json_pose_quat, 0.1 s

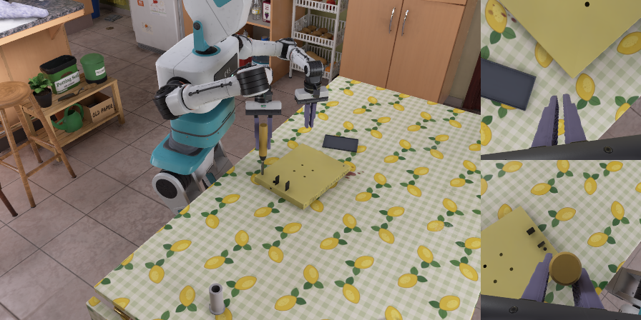R 308 -51 175, 15 -37 -92, -92 -38 0, 31. L 402 258 105, 0 0 -100, -83 -56 0, 9. Base. Camera 769 -1335 1153, -32 73 -61, 92 39 -2
{"right": {"position": [0.308, -0.051, 0.175], "rotation": [0.115, 0.814, -0.544, 0.170], "gripper": 0.031}, "left": {"position": [0.402, 0.258, 0.105], "rotation": [0.001, -0.884, 0.468, 0.001], "gripper": 0.009}, "base": [0.000, 0.000, 0.000]}

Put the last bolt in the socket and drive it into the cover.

{"right": {"position": [0.309, -0.052, 0.169], "rotation": [0.115, 0.813, -0.544, 0.171], "gripper": 0.000}, "left": {"rotation": [0.001, -0.883, 0.468, 0.001], "gripper": 0.010}}
